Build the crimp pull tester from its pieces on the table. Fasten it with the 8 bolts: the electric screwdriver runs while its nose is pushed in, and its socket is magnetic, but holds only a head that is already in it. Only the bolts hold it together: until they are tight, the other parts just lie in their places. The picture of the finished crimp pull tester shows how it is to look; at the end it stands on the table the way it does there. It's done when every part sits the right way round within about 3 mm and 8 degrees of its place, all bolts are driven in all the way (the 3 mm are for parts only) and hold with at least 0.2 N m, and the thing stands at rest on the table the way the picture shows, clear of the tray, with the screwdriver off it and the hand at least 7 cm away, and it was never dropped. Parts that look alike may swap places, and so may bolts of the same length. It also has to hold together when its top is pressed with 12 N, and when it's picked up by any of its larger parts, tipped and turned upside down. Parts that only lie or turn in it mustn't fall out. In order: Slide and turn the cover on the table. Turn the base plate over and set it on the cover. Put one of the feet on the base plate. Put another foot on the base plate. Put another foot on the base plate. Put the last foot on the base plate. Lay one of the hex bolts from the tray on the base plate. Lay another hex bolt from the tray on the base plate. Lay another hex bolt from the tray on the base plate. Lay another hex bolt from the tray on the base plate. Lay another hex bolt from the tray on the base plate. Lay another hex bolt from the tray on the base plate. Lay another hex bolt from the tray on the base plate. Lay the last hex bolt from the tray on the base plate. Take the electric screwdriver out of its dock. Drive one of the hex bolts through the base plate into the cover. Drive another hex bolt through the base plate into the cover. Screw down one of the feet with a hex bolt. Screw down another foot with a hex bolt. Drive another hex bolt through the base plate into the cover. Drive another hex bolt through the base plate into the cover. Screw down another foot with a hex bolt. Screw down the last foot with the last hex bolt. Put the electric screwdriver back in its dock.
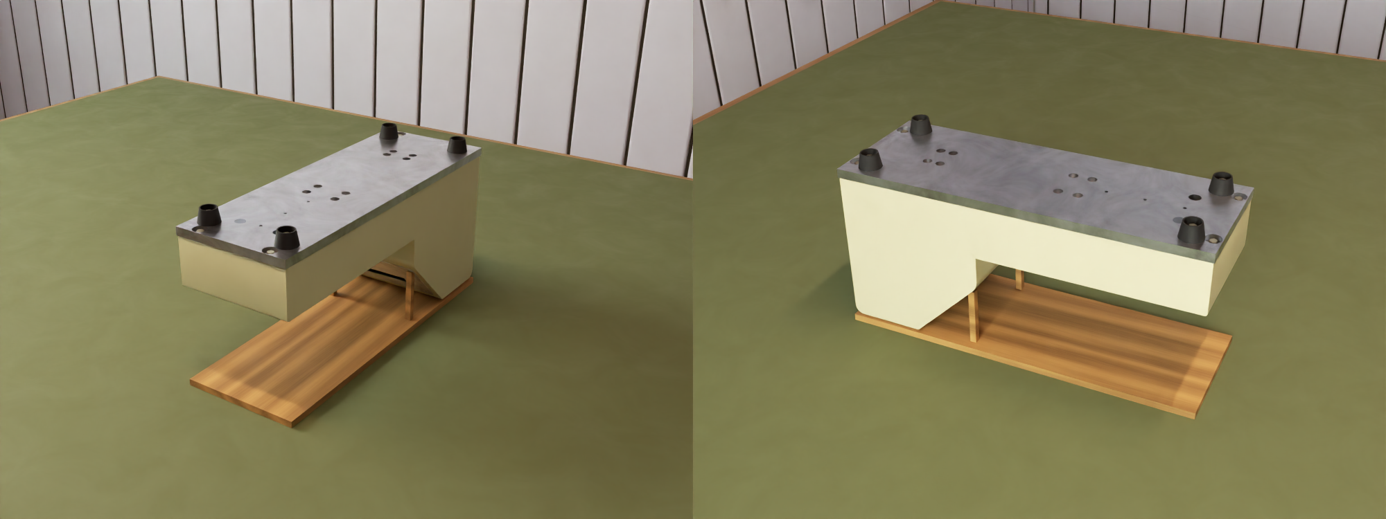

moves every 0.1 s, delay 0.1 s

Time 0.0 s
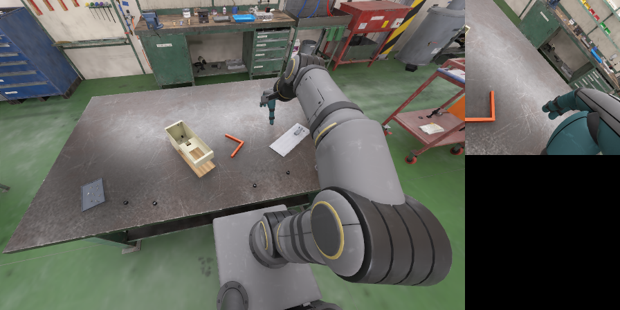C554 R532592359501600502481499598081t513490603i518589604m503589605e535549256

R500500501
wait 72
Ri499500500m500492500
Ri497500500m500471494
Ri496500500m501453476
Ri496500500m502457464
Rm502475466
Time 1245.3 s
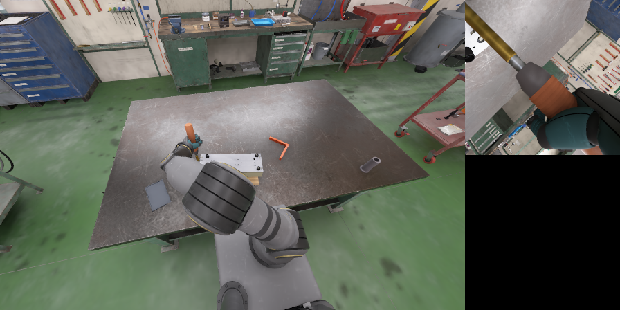C554 R467626361571519568430524567000t530555585i517530559m504529559e494560268

R500500502m501510488
R500500502
R501500502
R501500502
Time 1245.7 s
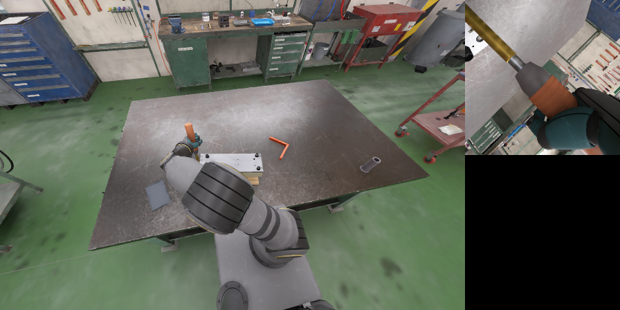C554 R467626362571519568430524567000t530555585i517530559m505529559e493560268

R502499499502500501500
R503498493505501502500
R504497488508501502500
R504498485510500502500
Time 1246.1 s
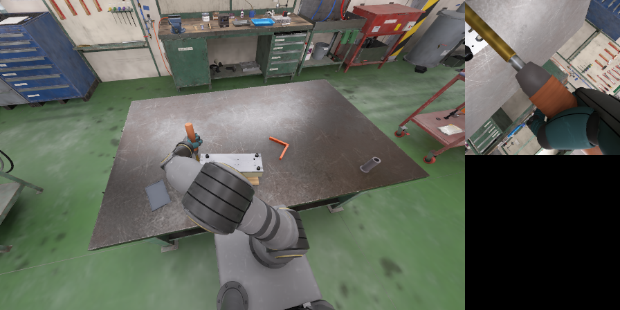C554 R468626361571518568430522568000t530555585i517530559m505529559e493560268

R504499484511500502500
R504499484511500502500
R504499484511500502500
R504499484510500502500
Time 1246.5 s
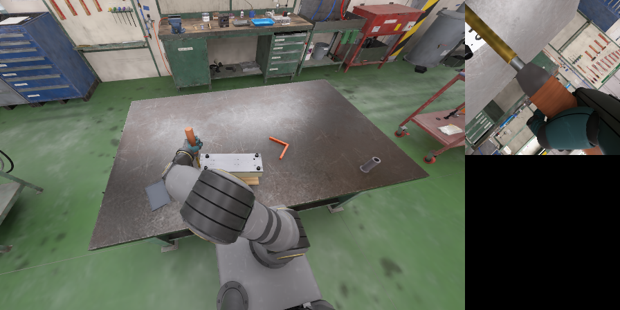C554 R468625356571513569429513570000t530555585i517530559m505529559e493560265

R503500487508500501500
hold
hold
R502501500t499504498
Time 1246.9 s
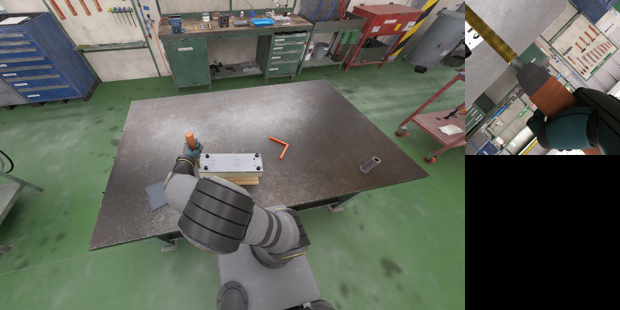C554 R469624351570508571429505570000t530555585i517530559m505529559e493560262

hold
hold
hold
Rm500510488
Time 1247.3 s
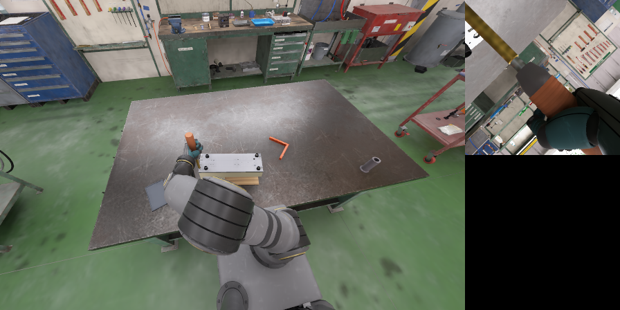C554 R469624351570508571429504570000t530555585i517530559m505529559e493560262

hold
hold
R501500501
hold
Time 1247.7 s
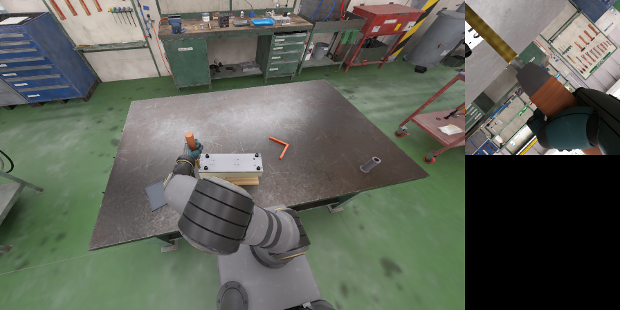C554 R469624351571508570429505570000t530555585i517530559m505529559e493560262

hold
hold
Rt498503498
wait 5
R501500501e501499507
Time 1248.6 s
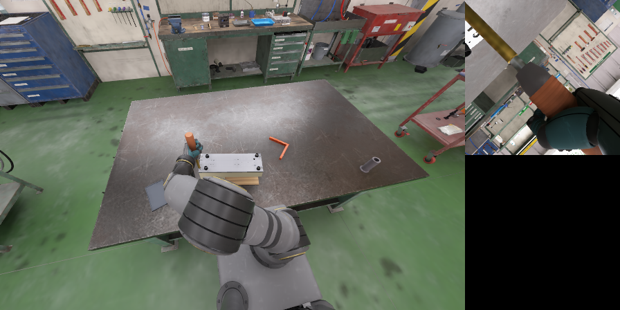C554 R469623351571508570429504570000t530555585i517530559m505529559e493560262

R501498501
R501494502
R501493502
hold
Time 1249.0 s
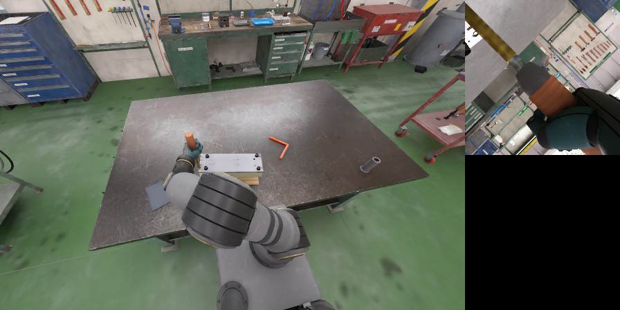C554 R469623351571507570429505570000t530555585i517530559m505529559e494559263

hold
hold
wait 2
R501499502499500500500
R499499506495500500500
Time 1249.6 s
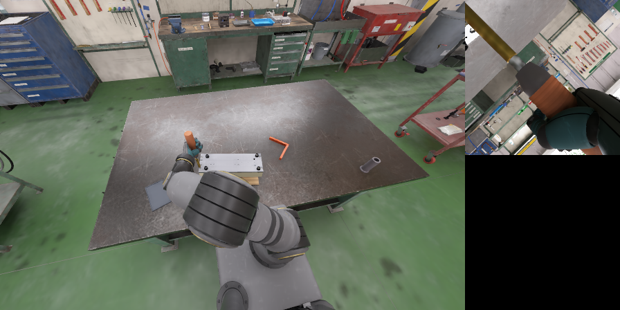C554 R469622351571506570429505570000t530555585i517530559m505529559e495559264

R498499512490500499500
R497500517485500498500
R497501519484500497500
R498504516486500498500
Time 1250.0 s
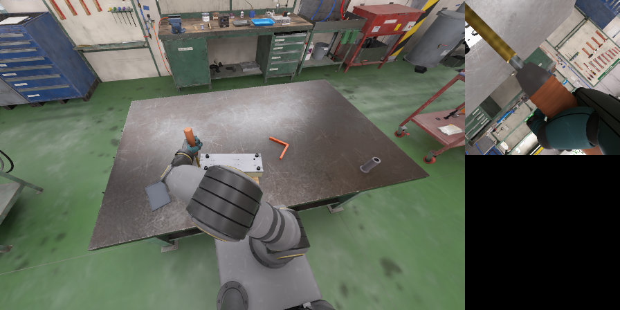C554 R468622356571514569430516569000t530555585i517530559m505529559e496558266

R499506511490500499500
R500505506494500500500
hold
hold
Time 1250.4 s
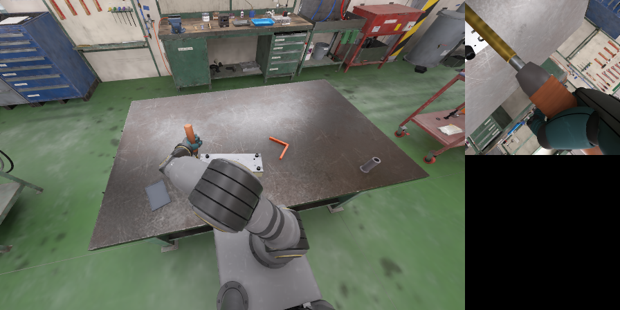C554 R468624358572518567430523568000t530555585i517530559m505529559e496558268

hold
hold
hold
hold
Rt499503499
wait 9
Rt498504497
hold
hold
hold
hold
hold
hold
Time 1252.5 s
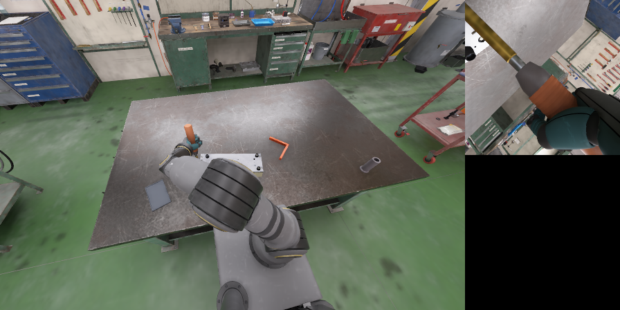C554 R468624358572519567430523568000t530555585i517530559m505529559e496558268

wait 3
R501500501t498503499
R501501501
R502502502
R502502501
R502502501m500510489
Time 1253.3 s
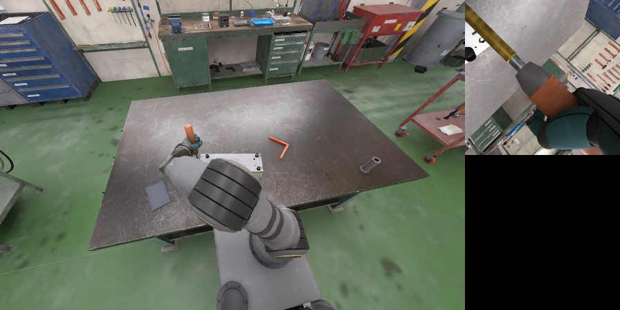C554 R468625359572519567430523568000t530555586i517530559m505529559e496559268

R501502501
R501502501
R501502501
R501502501
R501499500
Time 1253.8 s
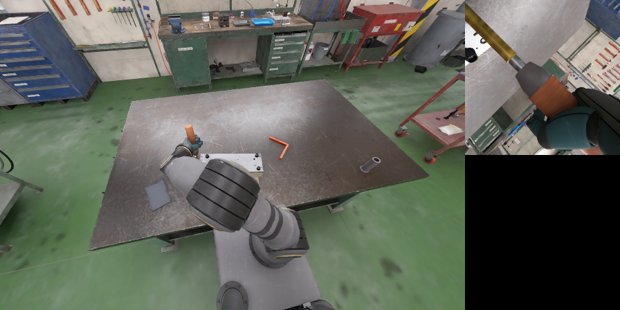C554 R468626359572519567430523568000t530555586i517530560m505529559e495559268

Rt499503497
Rm500510488
hold
R501499501
hold
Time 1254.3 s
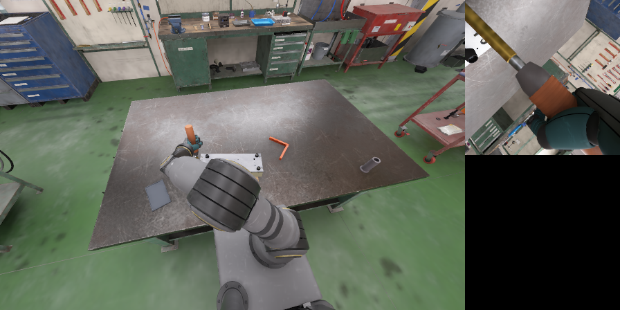C554 R468626359571519567430523568000t530555585i517530559m505529559e495559268

hold
Rt499503499
R501500501
R501500502
Rt498503499
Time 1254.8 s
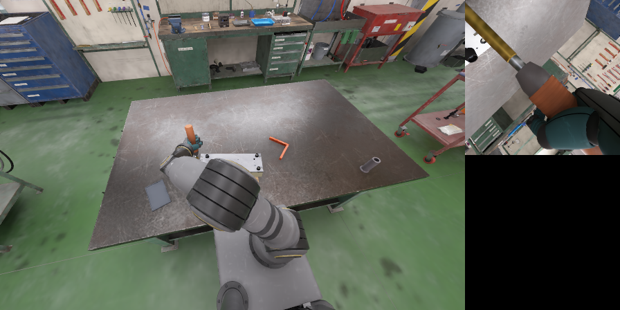C554 R468626359572519567430523568000t530555585i517530559m504529559e495559268

R501500502
R501500502
R501500502
R501500502
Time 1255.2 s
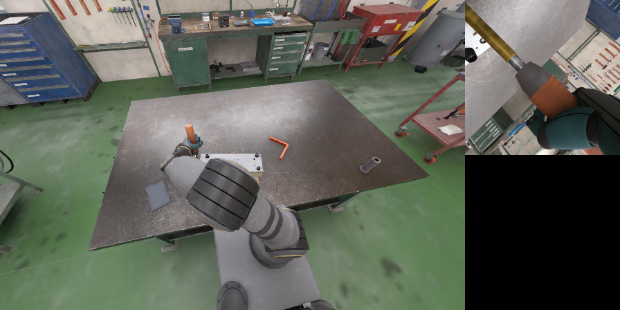C554 R468626359571519567430523568000t530555586i517530559m504529559e495559269

R501500502
R501500503
hold
R500499503
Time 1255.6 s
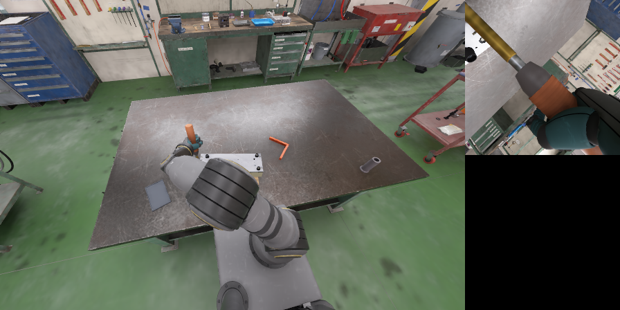C554 R468626360571519567430523568000t530555586i517530559m504529559e495559269

hold
R500499502
R501500502
R501500502
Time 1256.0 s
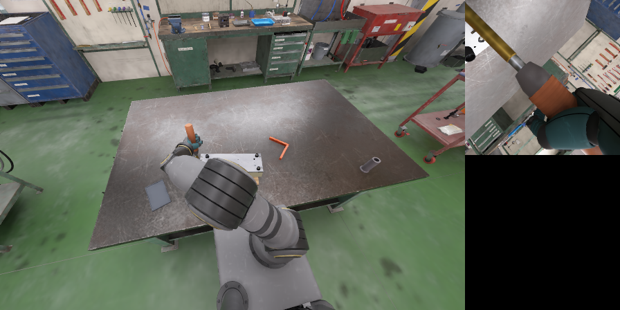C554 R468626361571519567430523568000t530555586i517530559m504529559e494559269

R501500502t499504498
R501500502
R501500502
R501500502
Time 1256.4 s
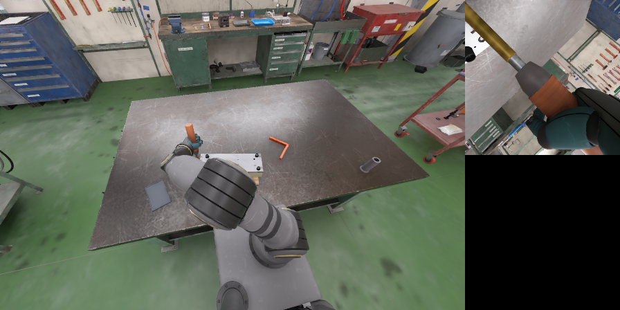C554 R468626361571519567430523568000t530555586i517530559m504529559e494560269

R500500503t498504497
R501500501501500501500
R502498496504500501500m500510487
R503497490507500502500
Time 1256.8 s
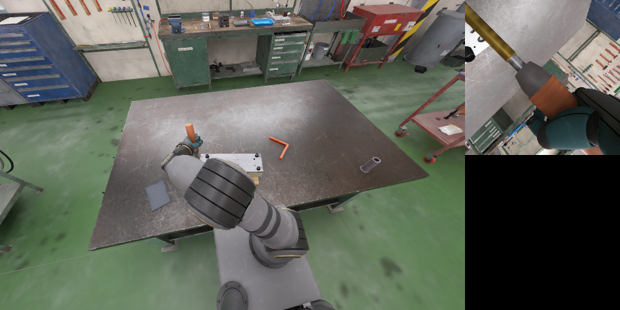C554 R468626361571519568430523568000t530555585i517530559m504529559e494560269

R504496486509500503500
R504498485510500503500
R504499484510500503500
R504499484510501502500
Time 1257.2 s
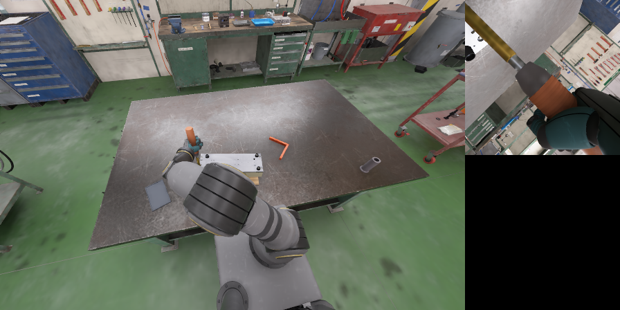C554 R469626356571513570429514569000t530555585i517530559m504529559e494560266

R505498484510501502500
R504498486509501502500
R503499490m501510488
hold
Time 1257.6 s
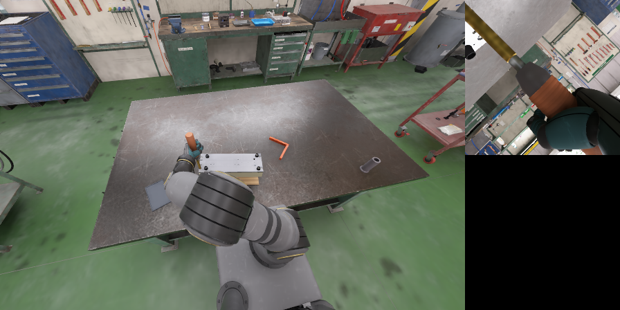C554 R470625351571507570429505571000t530555585i517530559m505529559e493560264

R502500499501500501500
hold
hold
hold
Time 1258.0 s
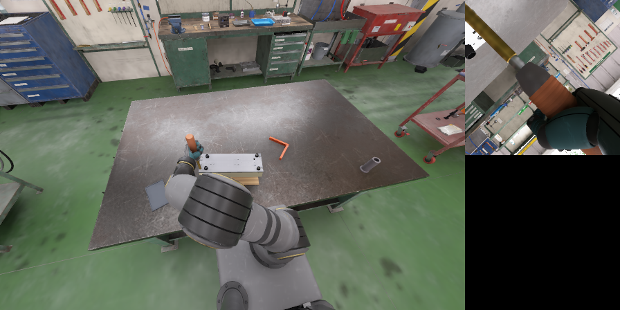C554 R470625351571507570429504571000t530555585i517530559m505529559e493560263

hold
Rm500510488
hold
hold
Rt499503499
hold
hold
hold
hold
Rm499510488
hold
Rt498504497
Rm500510488
hold
hold
R501500501
hold
hold
hold
hold
Rm501510488
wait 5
Rt499503499e505497514
hold
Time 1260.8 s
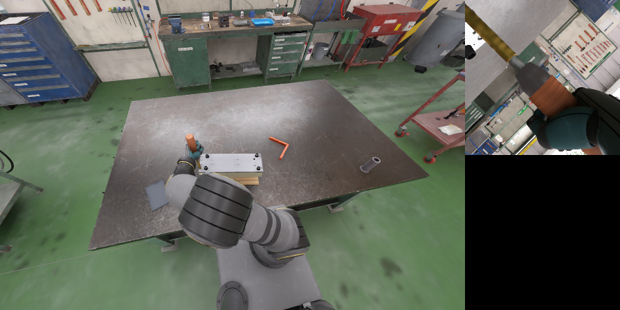C554 R470625351571507570429504571000t530555585i517530559m505529559e493560264

Rm500510488
R500501501
hold
R501502500
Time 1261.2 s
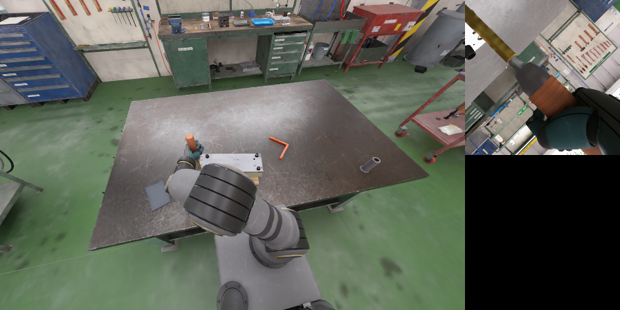C554 R470625351571507570429504571000t530554586i517530559m505529559e494559267

hold
Rt498504497
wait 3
R500502501
hold
hold
R501501501i501509487
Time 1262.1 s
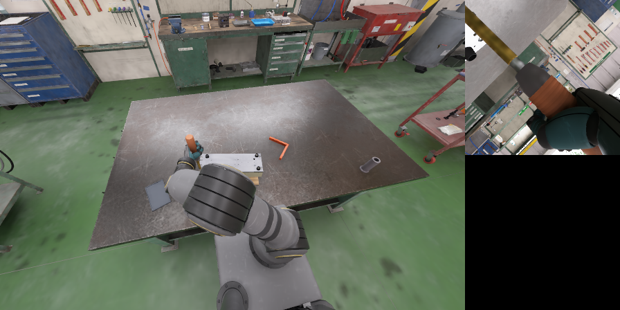C554 R470626351571507570429504571000t530555585i517530559m505529559e494560267

hold
hold
R501502501
hold
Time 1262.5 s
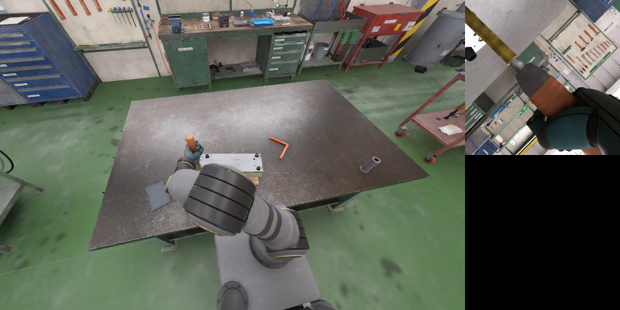C554 R470626351571507570429504571000t530555585i516530559m505529559e494560267

hold
R501501501t499503499
hold
hold
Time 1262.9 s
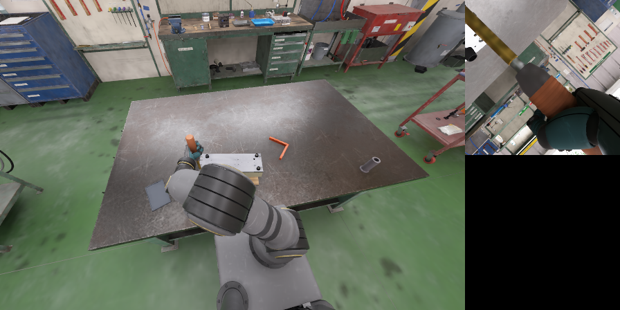C554 R470626351571508570429504571000t530555586i516530559m505529559e494560267

Ri502508487
R501502501
hold
hold
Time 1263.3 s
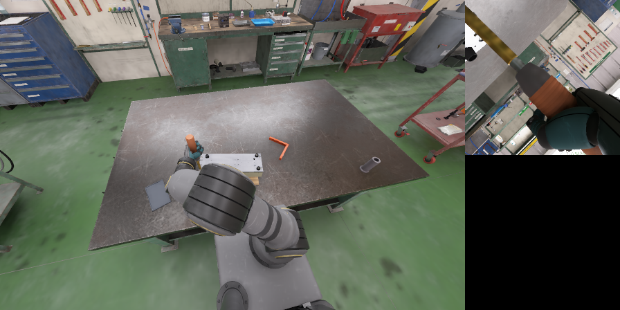C554 R470626351571507570429504571000t530555586i516530559m505529559e494560267

hold
Rt498504497
hold
hold
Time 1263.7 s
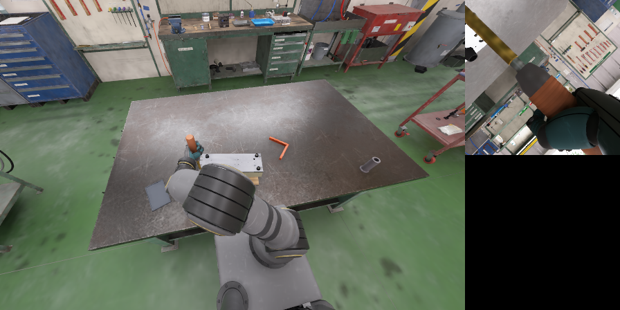C554 R470626351571508570429504571000t530555586i516530559m505529559e494560267

hold
R500502501
Ri502508487
hold
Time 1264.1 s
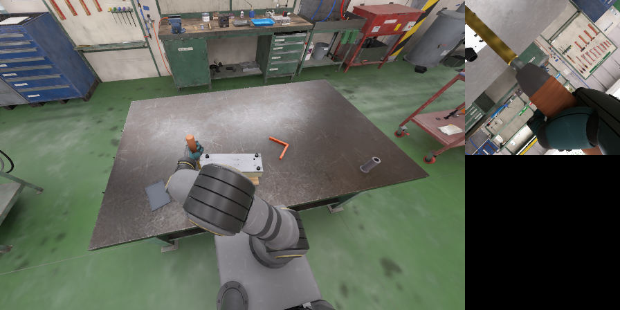C554 R470626351571508570429504571000t530555585i516530559m505529559e494560267

Rm500510489
hold
Rt499503498
hold
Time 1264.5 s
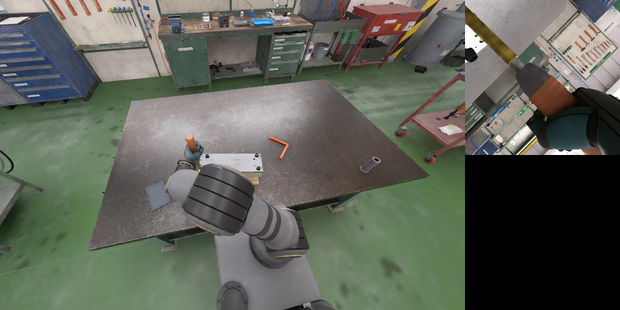C554 R470626351571507570429504571000t530555585i516530560m504529559e493560267

hold
R501502500
hold
hold
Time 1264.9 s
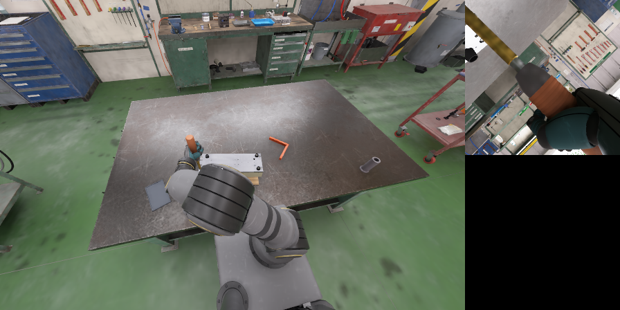C554 R470627351571507570429504571000t530555585i516530559m504529559e493560267

hold
hold
Rt498503499
hold
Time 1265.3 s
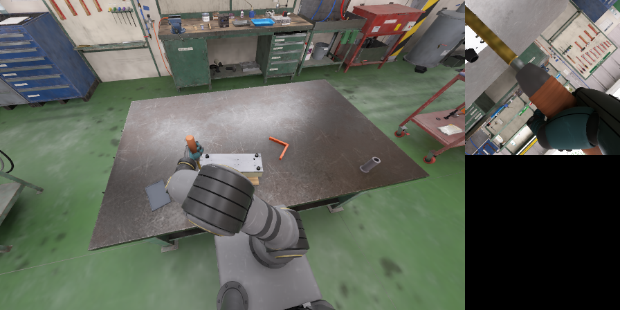C554 R470627351571507570429504571000t530555585i516530559m504529559e493560267

R501502501
hold
hold
hold
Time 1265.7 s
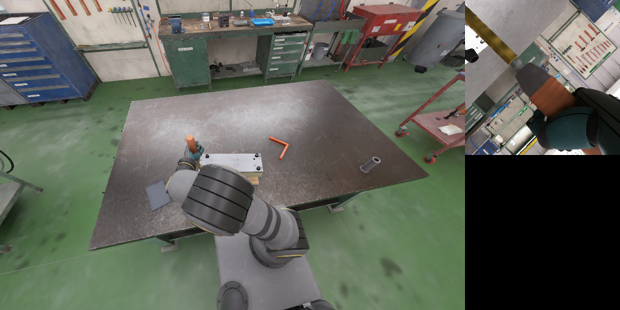C554 R470627351571507570429504571000t530555586i516530560m504529559e493560267

hold
hold
Rt499503498
R500502501m501510488
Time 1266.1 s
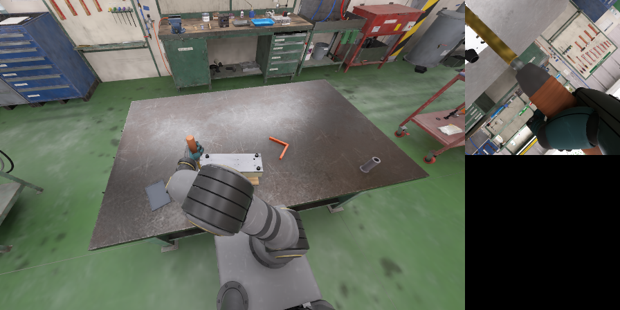C554 R470627351571507570429504571000t530555586i516530560m504529559e493560267

hold
hold
Ri503508487
hold
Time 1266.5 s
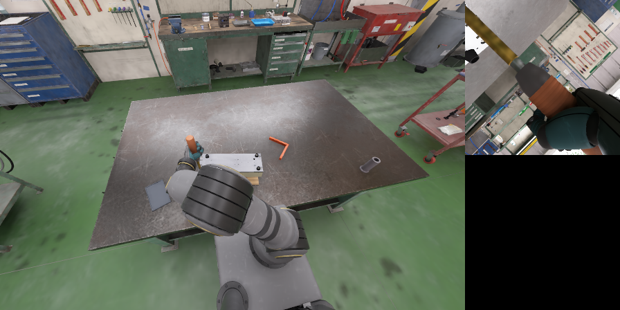C554 R470627351571507570429504571000t530555586i517530559m505529559e493560267

hold
Rt498502499
Rt498501500i502508487
hold
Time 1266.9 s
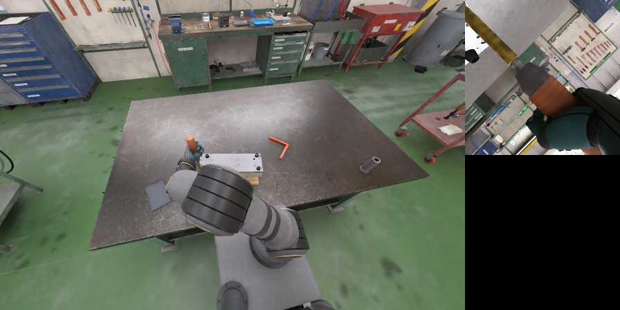C554 R470627351571507570429504571000t530554586i517530559m505529559e493560267

Rm500510488
hold
hold
Ri501508487
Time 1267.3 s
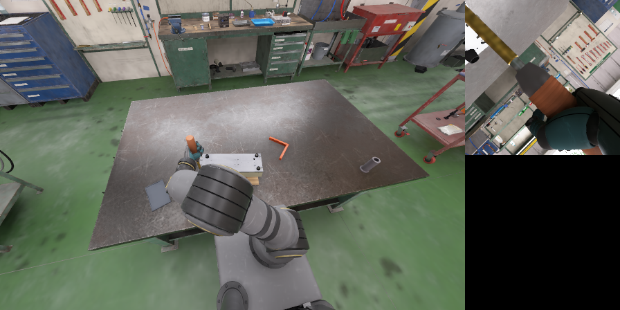C554 R470627351570507571429504570000t530553587i517530560m505530559e493560267

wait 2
R501502501
Rt499502498m500510488
Rt498502498
hold
